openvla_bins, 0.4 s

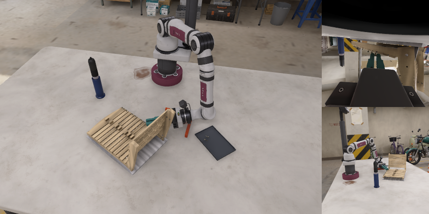R -49 64 950, -98 17 8, 7 70 -71, 6. Camera 765, -1 -71 -70

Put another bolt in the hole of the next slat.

129 131 130 128 128 128 18
